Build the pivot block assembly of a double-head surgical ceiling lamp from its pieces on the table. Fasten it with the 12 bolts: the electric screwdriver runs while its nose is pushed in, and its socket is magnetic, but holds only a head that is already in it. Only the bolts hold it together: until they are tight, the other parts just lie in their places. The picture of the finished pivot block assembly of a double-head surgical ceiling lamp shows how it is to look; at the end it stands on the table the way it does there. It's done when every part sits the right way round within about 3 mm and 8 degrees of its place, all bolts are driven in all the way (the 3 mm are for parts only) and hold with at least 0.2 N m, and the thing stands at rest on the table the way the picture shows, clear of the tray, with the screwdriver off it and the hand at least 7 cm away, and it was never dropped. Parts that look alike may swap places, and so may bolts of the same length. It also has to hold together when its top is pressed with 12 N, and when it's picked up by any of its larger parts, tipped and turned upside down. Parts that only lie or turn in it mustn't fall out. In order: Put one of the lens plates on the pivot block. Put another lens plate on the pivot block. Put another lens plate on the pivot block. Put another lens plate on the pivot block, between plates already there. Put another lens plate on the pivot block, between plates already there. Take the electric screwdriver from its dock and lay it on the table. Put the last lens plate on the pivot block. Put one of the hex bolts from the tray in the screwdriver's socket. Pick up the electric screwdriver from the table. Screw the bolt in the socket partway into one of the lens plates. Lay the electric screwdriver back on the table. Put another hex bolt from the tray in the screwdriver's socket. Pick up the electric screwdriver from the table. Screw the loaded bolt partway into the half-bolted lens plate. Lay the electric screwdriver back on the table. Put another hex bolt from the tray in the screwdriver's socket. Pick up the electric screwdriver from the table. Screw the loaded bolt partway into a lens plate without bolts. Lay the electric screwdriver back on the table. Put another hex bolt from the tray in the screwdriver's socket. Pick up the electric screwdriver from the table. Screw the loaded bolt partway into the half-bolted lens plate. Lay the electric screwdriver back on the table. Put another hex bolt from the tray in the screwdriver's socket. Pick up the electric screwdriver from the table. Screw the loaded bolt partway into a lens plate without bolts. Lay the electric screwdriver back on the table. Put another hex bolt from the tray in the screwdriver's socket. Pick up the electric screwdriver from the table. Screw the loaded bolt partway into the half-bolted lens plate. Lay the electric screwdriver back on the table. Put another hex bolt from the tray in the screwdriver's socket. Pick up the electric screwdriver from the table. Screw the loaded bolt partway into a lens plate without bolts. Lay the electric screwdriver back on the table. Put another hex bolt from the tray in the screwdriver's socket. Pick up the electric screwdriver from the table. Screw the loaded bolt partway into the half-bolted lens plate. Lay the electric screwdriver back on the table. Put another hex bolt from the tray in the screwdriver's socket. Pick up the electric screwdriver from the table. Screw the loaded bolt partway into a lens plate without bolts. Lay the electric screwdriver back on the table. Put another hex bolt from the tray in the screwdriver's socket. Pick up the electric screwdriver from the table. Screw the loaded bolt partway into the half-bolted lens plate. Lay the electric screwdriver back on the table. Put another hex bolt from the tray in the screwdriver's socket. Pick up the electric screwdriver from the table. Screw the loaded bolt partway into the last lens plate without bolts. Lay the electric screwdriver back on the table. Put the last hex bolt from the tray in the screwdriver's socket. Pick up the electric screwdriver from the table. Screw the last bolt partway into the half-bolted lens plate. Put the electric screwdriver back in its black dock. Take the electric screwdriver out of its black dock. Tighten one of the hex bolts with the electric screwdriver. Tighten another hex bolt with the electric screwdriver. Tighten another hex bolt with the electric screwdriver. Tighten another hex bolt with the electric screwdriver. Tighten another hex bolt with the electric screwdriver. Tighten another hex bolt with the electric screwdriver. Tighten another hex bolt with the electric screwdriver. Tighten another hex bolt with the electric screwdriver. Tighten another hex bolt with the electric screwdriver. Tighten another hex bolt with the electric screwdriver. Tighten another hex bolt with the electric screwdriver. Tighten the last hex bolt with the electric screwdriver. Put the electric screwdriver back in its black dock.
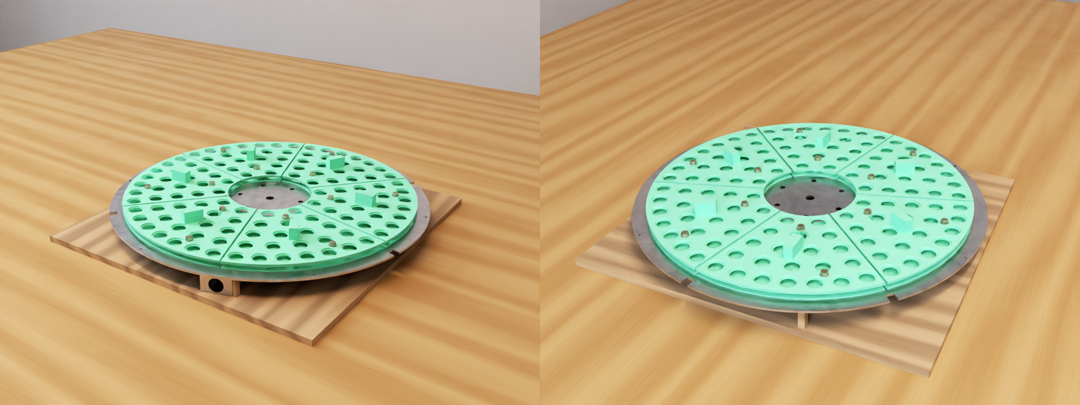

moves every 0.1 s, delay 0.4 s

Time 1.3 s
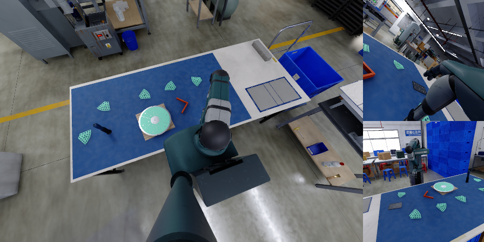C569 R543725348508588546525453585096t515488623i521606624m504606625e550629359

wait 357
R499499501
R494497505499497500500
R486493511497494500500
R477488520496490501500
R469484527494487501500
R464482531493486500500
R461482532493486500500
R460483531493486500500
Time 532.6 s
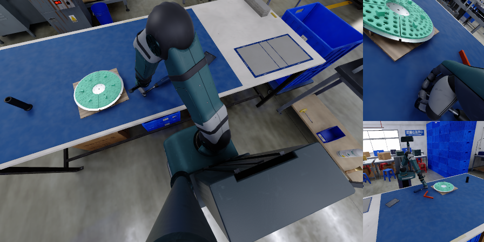C569 R437668363501597478446520582001t517536606i519559607m507544570e494541314

R499486499
hold
Rm500500501
hold
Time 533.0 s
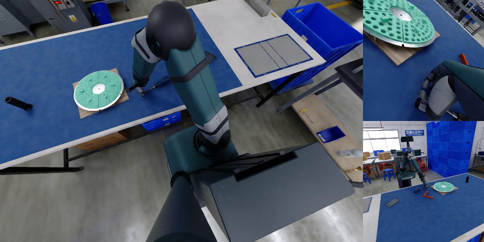C569 R435663361502597478445520581001t517536606i519559608m506544572e495539312

hold
hold
hold
hold
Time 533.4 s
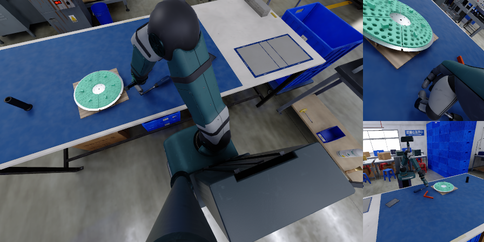C569 R435661361502597477445520581001t517536606i519559608m506544574e496539311

hold
hold
hold
hold
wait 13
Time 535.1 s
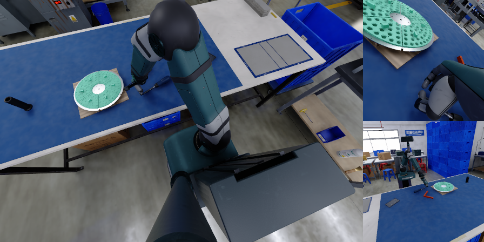C569 R435661361502597477445520581001t517536606i519559608m506544574e496539311

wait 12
Rt500499501i499501502
Rt501493508i498509511m499500508
Rt500477518i497526518m498512533
Rt499462517i500538514m497541548
Rt498463510i503534506m498554541
Rt499474501i504522499m499547520
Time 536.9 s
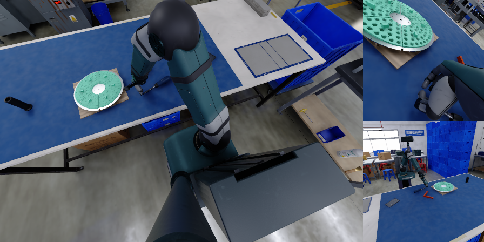C569 R435661361502597477445520581001t517535606i518559608m506544574e496539311

Rt498487498i504510498m501529504
Rt499494498m501514499
Rt499497499
R500498500t500510501i501493501m500493500
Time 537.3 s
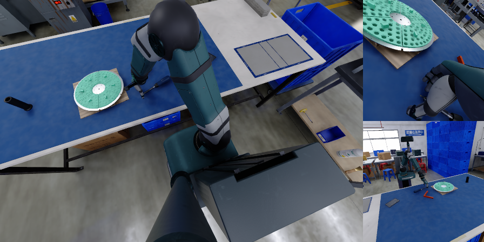C569 R435661361502597477445520581070t517501625i517596626m503576622e496539311

R500490500t500516501i500489500m500488500
R503482502501500500500t500515501m500487500
R513478509503499500500t500512500i500495499m500488500
R524480516506499500500t500505500i500493499m500489500
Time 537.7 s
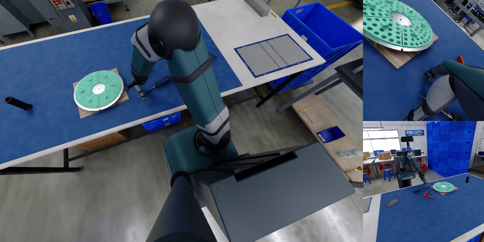C569 R435661361502597477445520581096t515488623i521603625m504605625e496539311

R532486522508499501500t500506500i500496500m500495500
R536493525509499500500m500496500
R537498527509499499500i500496500
R537500527509499498500t500506500i500495500m500497500
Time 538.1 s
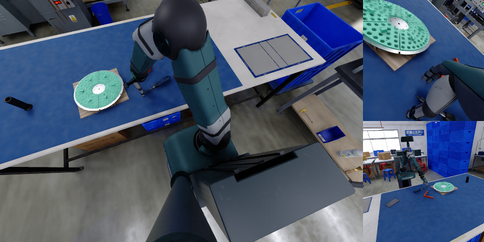C569 R437655363502598479444518581072t516505624i521592626m504591625e500536308

R533501523508499498500t500516498i500489499m500494499
R527501519507500498500t501523497i500486499m500492499
R519500513505500499500t500495500i500501500m500501500
R513499509503500499500
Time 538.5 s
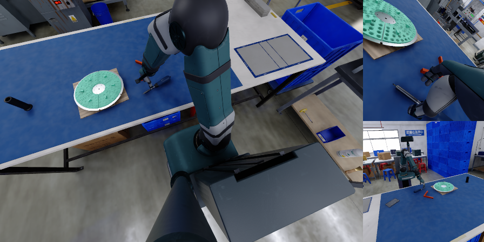C569 R451651373502600491443508582061t516510624i521587626m504584625e507533307

hold
R503500502501500500500
hold
hold
